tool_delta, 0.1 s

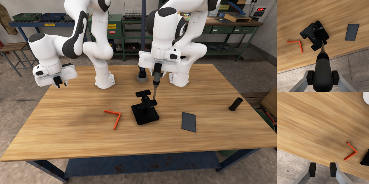R -449 491 567, -1 100 0, 88 1 48, 28. L 106 379 535, 0 100 0, 96 0 -27, 36. Camera 770, 1 69 72, 100 -1 0

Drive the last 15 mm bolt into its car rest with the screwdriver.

R500500500500500500500 L498499499500500505464
